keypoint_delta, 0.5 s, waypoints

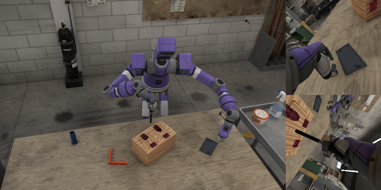R 85 1007 1013, -10 32 -94, 99 7 -9, 0, tips 65 96 78, 21 30 73, 6 27 62, -12 24 57. L 623 1303 1043, 0 100 1, 53 -1 85, 7, tips 17 -31 107, 18 -63 108, 6 -43 74, -10 -40 66. Base. Camera 1386, 2 64 77, 100 -3 0

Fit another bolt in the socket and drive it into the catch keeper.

R500499499499502501499502501t500499502i500499495m499502498r500502496 L500500500502500503497500496t500500500i500500500m500500500r500500499 B499513480
